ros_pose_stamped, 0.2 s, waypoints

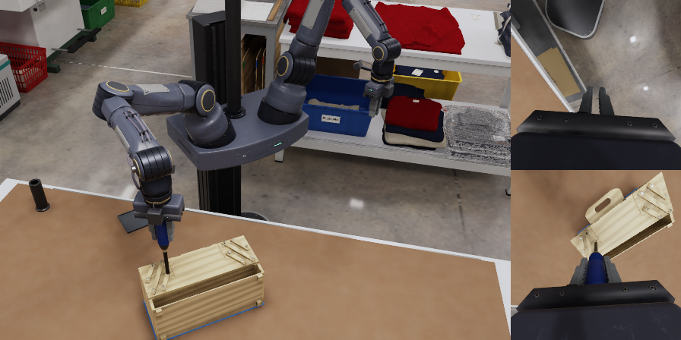R 489 -511 296, 0 0 -100, 62 79 0, 30. L 345 330 312, 0 -1 -100, -26 97 -1, 11. Base. Camera 1339 -799 1186, -66 43 -62, 54 84 2
right_pose: {position: {x: 0.4894, y: -0.5109, z: 0.2959}, orientation: {x: -0.327, y: -0.945, z: 0.000, w: 0.001}}
right_gripper: {position: 0.0297}
left_pose: {position: {x: 0.3448, y: 0.3298, z: 0.3124}, orientation: {x: 0.132, y: -0.991, z: 0.005, w: 0.003}}
left_gripper: {position: 0.0111}
base: {forward: 0.0000, left: 0.0000, turn_left: 0.000}

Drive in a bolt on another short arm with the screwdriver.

right_pose: {position: {x: 0.4896, y: -0.5125, z: 0.3025}, orientation: {x: -0.327, y: -0.945, z: -0.002, w: 0.003}}
right_gripper: {position: 0.0004}
left_pose: {position: {x: 0.3450, y: 0.3293, z: 0.3125}, orientation: {x: 0.132, y: -0.991, z: 0.005, w: 0.003}}
